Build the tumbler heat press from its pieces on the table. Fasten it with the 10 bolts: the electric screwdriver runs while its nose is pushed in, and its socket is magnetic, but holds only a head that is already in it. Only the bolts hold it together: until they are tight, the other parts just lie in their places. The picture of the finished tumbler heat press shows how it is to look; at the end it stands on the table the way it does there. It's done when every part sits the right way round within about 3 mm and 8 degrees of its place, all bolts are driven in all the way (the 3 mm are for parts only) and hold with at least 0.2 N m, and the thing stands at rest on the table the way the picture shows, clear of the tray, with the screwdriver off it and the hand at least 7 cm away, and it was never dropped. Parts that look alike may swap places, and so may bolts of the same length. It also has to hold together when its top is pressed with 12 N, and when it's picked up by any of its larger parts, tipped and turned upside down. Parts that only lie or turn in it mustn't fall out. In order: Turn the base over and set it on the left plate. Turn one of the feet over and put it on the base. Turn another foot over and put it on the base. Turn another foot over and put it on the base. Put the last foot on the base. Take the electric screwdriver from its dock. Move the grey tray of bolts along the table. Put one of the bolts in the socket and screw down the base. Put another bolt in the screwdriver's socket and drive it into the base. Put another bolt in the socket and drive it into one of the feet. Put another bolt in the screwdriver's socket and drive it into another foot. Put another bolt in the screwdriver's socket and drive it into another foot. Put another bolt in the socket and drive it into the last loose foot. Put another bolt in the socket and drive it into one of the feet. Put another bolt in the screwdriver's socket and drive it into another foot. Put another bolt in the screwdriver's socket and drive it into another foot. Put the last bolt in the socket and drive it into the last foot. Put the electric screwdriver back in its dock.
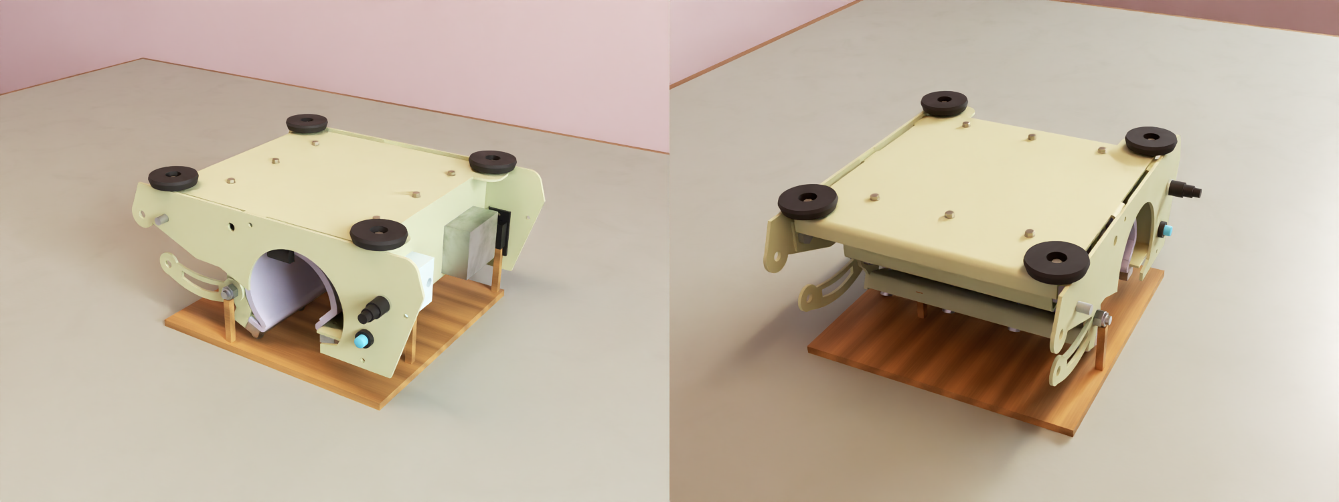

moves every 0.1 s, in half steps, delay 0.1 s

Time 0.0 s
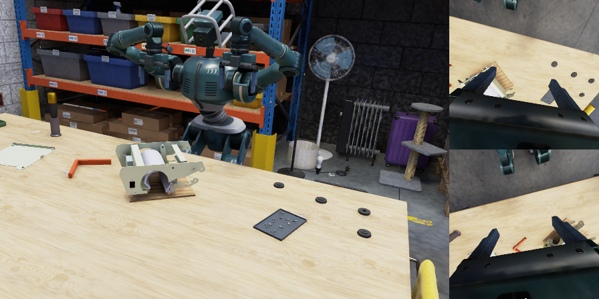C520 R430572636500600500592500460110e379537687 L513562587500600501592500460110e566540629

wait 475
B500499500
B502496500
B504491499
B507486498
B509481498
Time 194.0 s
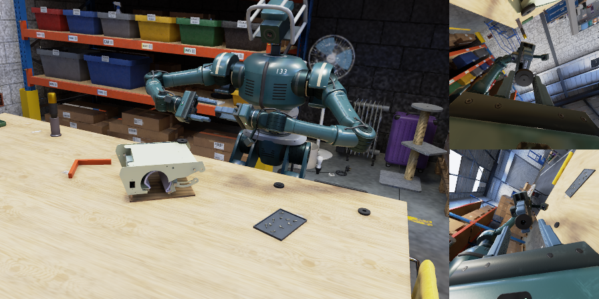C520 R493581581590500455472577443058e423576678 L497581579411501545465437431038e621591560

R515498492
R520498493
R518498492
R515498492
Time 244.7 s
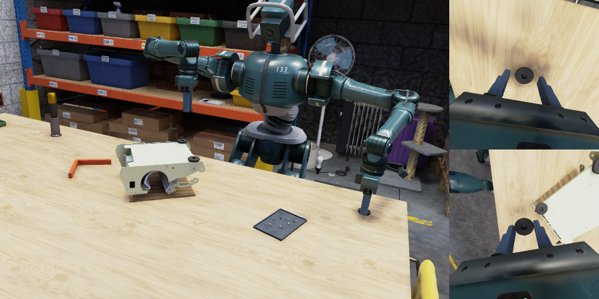C520 R469583590500600501487501401038e428536652 L619639518500600501457501410058e661563577

L500512500
hold
L498500499
L498498499500500500460
L498498499500500500460
L500500500500500500460
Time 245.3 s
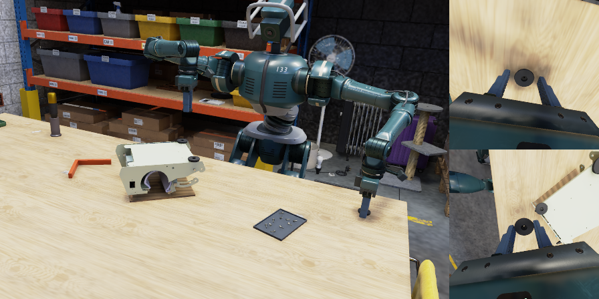C520 R469583590500600501487501401038e428536652 L619640518500600501457501410058e660563576

hold
hold
hold
L500500500500500500460
L500500500500500500460
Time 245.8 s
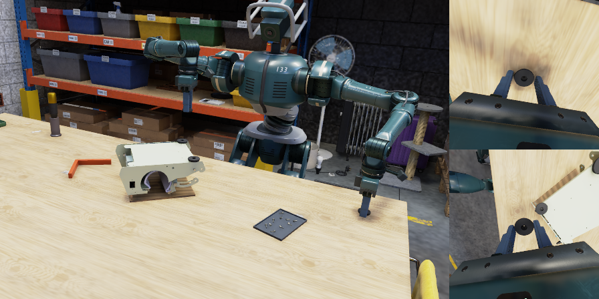C520 R469583590500600501487501401038e428536652 L619640518500600501457501410039e660563576

hold
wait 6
L500496500
L500490500
L498474499
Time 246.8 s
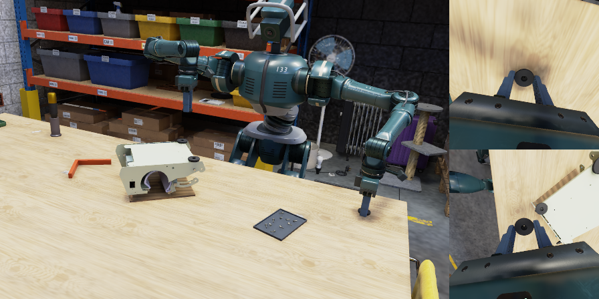C520 R469583590500600501487501401038e428536652 L619640518500600501457501410038e660563576

L500462500
L500462500
L500468500
L500482500
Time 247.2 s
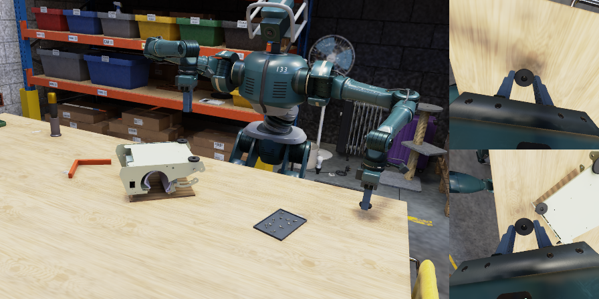C520 R469583590500600501487501401038e428536652 L619633518500600500457500410038e661562578

L500494500
hold
hold
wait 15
R496502498500502500500 L496496503500502500500
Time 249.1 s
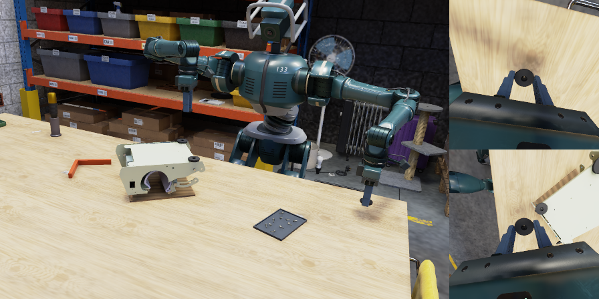C520 R469583590500600501487501401038e428536652 L619631518500600501457501410038e661561578

R485504494500510500500 L487490507500506500500
R467510485500522500500 L472480514500512500500
R445520475500536500500 L453466524500518500500
R428528465500546500500 L439452533500524500500
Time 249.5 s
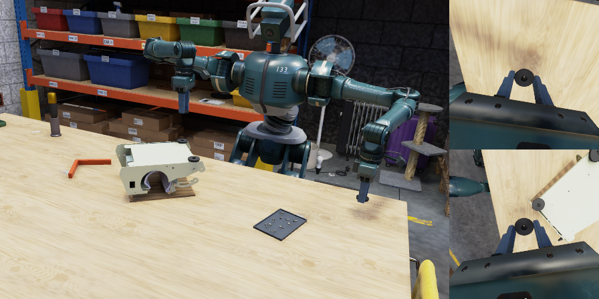C520 R463585586501600501472501404038e427538652 L613627521500600500449500414038e661561577

R416532459499554502500 L432442541500530500500
R408532455499560502500 L427438542502534501500
R403532452499564502500 L422434544502534501500
R403532452499562502500 L419434545502532501500e471478473
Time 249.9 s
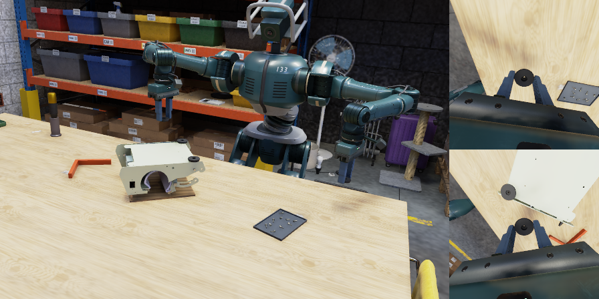C520 R444592577501600501435501424038e427542650 L598614529500600500431500428038e658559574

R405532453499562502500 L421434546500532500500
R409534457499558502500 L422436544500534500500
R418540462499552502500 L423440540500534500500
R436538467499542502500 L423440540502534501500
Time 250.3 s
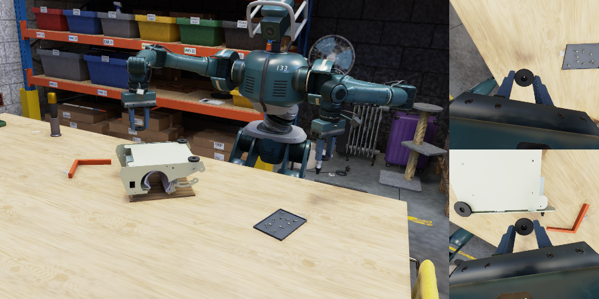C520 R424600568501600501409501458038e429545643 L581600539501600500415500447038e650554567

R458534477499528502500 L424440543502534501500e445468468
R477528488497516501500e508512486 L427442542500532500500
R491518495 L433444539500528500500
R499504497 L447454530502522501500
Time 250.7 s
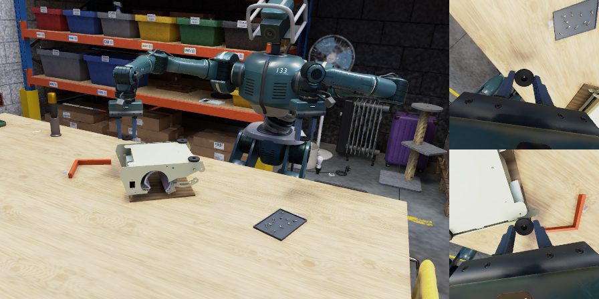C520 R418606565500600500404500472038e431547639 L566588547501600500405501468038e638548561

L464468519502516501500
R502502501 L478482511500510500500
hold
hold
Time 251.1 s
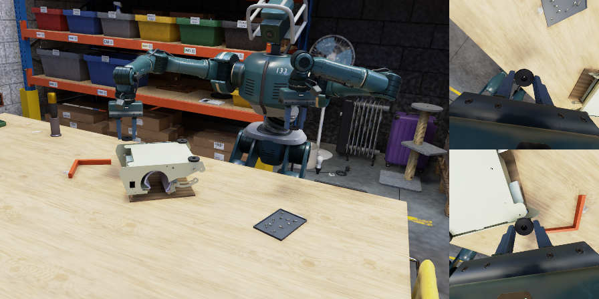C520 R419606565500600500404500472038e431547639 L561583550501600500403501476038e633545559

hold
hold
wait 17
R502502496
R504502493
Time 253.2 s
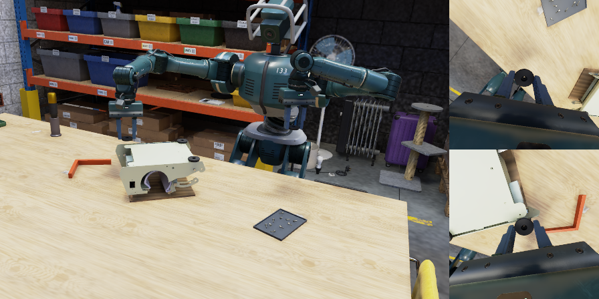C520 R419606565500600500404500472038e431547639 L561583550501600500403501476038e633546559

R505502491
R506502489
R505504491
R507504492
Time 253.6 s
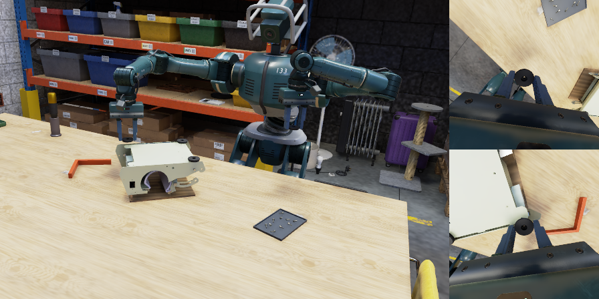C520 R420607563500600500404500472038e432548637 L561583550501600500403501476038e633546559

R507504490
R506504489
R505504491
R504504493
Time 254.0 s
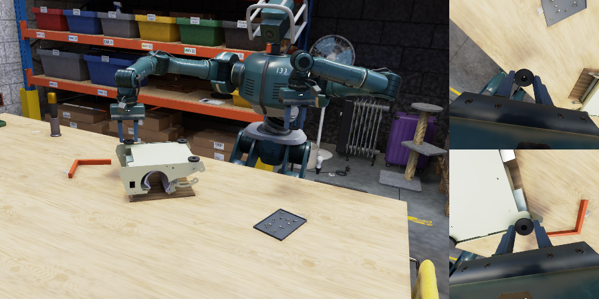C520 R421608561500600500404500471038e433548635 L561583550501600500403501476038e633546559

R502506496
R499508497
R498508499
R500506500
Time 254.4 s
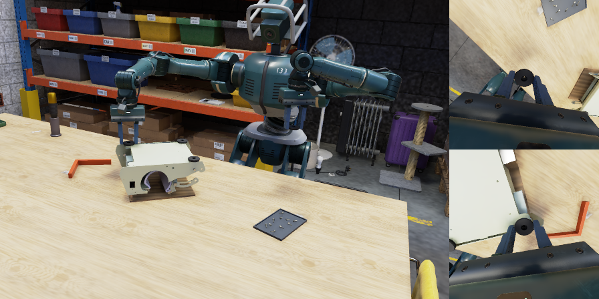C520 R421609561500600500404500472038e433549635 L561583550501600500403501476038e633546559

R502506501
R500500500
hold
hold
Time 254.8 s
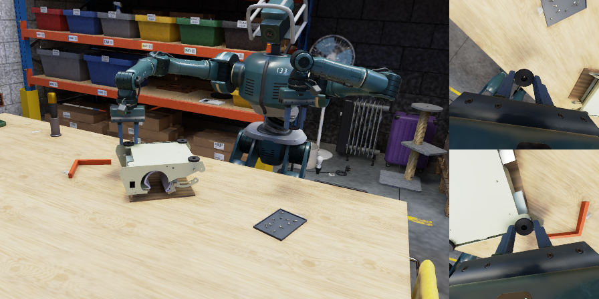C520 R421609561500600500404500472038e433549635 L561583550501600500403501476038e633546559

R502500501
hold
hold
R500500500500500500520
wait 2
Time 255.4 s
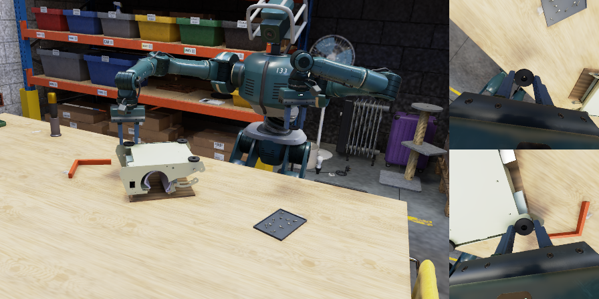C520 R421609561500600500404500472044e433549635 L561583550501600500403501476038e633546559

hold
R500498500
R500492500
R500484500
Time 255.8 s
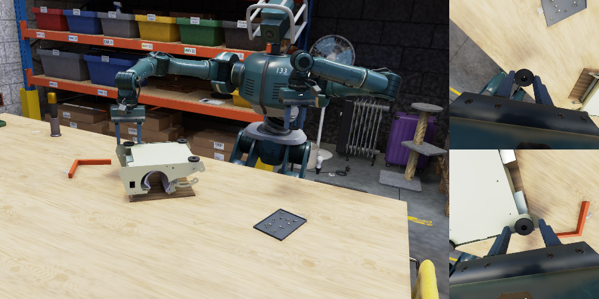C520 R421609561500600500404500472058e433549635 L561583550501600500403501476038e633546559

R502478501
R502474501
R500470500
R499476497
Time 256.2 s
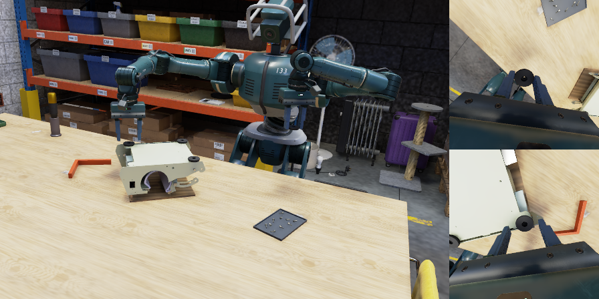C520 R422604561500600500404500472058e433547635 L561583550501600500403501476038e633546559

R499488497
hold
hold
hold
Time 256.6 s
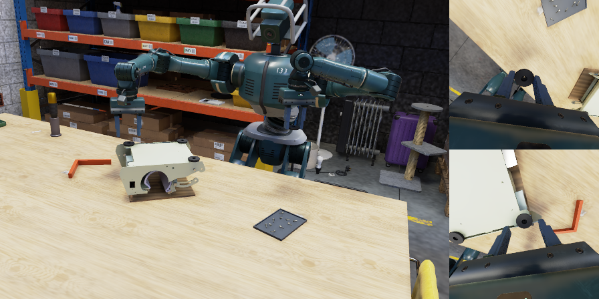C520 R421602561500600500404500472058e434546635 L561583550501600500403501476038e633546559

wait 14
R509498505500494500500
R518494512500486500500
R538484523500470500500
R556476535502454501500
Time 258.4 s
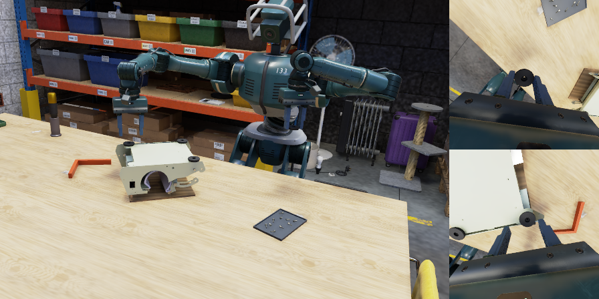C520 R425600563500600500408500461058e432545638 L561583550501600500403501476038e633546559

R573472546502442501500
R581468553500434500500
R588466557501430498500
R591466554503430499500
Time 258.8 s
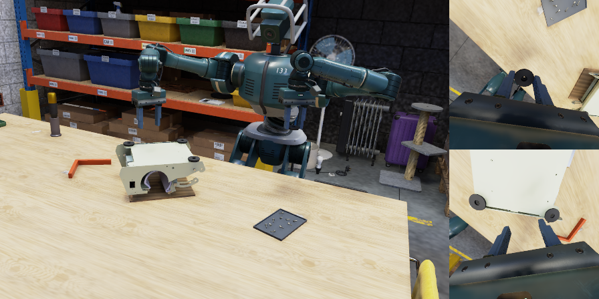C520 R442594574499600500435499424058e428542648 L561583550501600500403501476038e633546559

R589466553503430499500e496480525
R587464554501430498500
R582466554501434498500
R576472548503440499500
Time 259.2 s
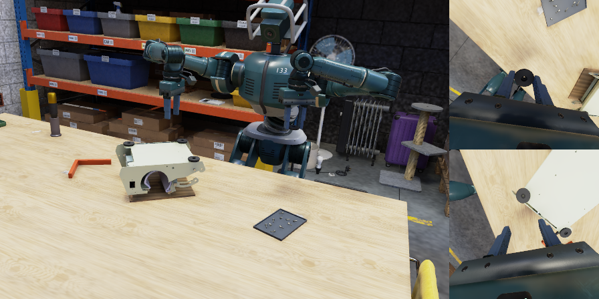C520 R458587583499600500474499403058e428539651 L561583550501600500403501476038e633545559

R557480533503456499500
R539486521501470498500
R519492511501484498500
R507498504
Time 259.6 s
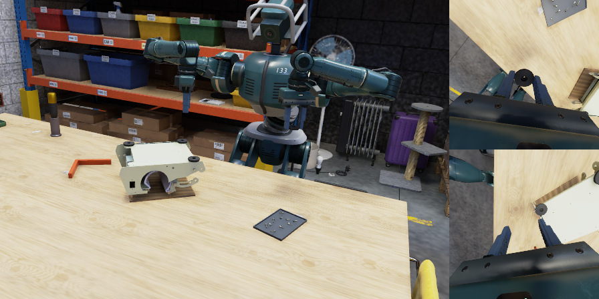C520 R469583590499600500504500400058e428537652 L561583550501600500403501476038e633545559

hold
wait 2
B500499499
B501495492
B501487481
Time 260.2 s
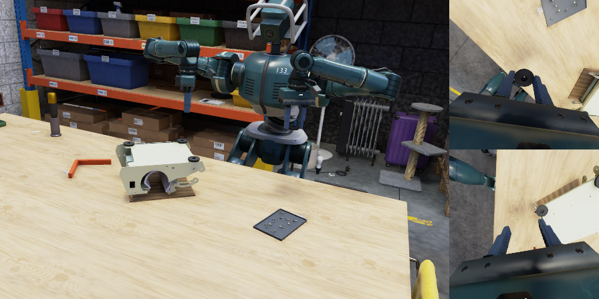C520 R469583590499600501504501400058e427537653 L560583550500600500403501476038e632545558

B501479469
B502473461
B502470456
B502470456
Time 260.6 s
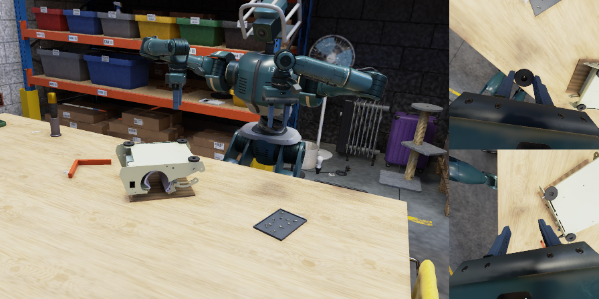C520 R453583602500600500494500400058e417537671 L541583554501600500401501486038e610545555

B502473461
B502479469
B501487481
B500494490
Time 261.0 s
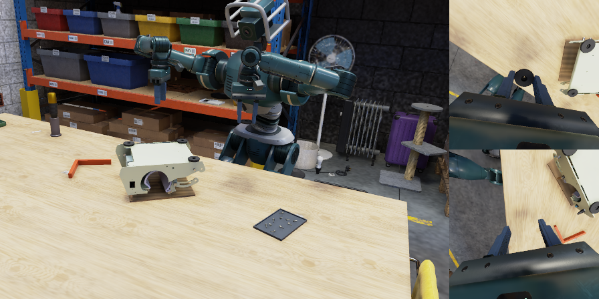C520 R438583616500600500485500401058e410537685 L520583559501600500400501496038e593545553

B502494490
B504487479
B507478466
B508472457
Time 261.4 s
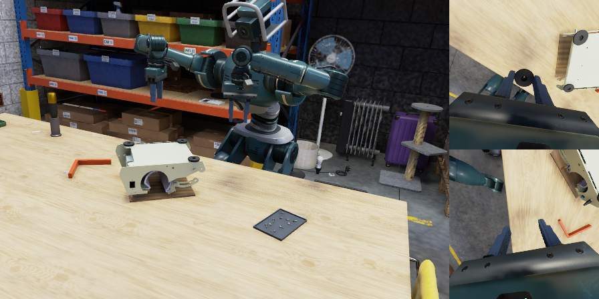C520 R433583622499600501480501402058e407537692 L513583561500600500400500500038e585545553

B509469453
B508470456
B507475463
R502500501 B505483473
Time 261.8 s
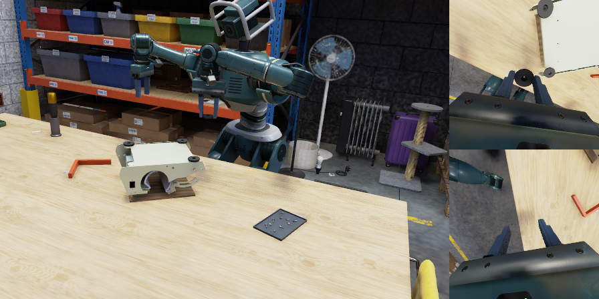C520 R413583643500600500467500406058e398537718 L484583571501600500401501514038e551545553

B503492486
B503495491
B506490483
B510481468
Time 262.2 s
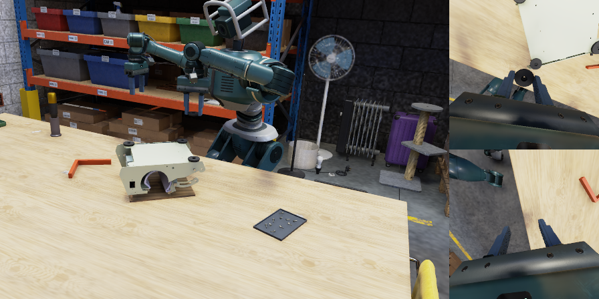C520 R408583650500600501462500407058e396537725 L475583575500600500402500519038e542545553

B514474456
B516470450
B516471453
B513475460
